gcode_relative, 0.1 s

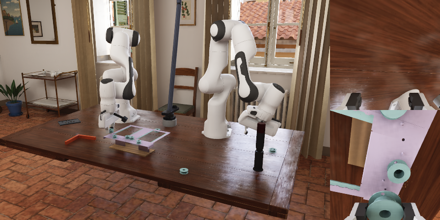R 514 -119 111, 0 0 -100, 98 21 0, 40. L 280 630 121, 0 -39 -92, 36 -86 36, 57. Camera 1797 917 669, -85 -45 -27, -46 89 -1

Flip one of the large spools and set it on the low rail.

T1 G91 G1 X0.0 Y0.0 Z0.0 A0.0 B0.0 C0.0 S35.5
T2 G91 G1 X-14.6 Y15.1 Z-10.7 A3.4 B-0.3 C-1.1 S57.1
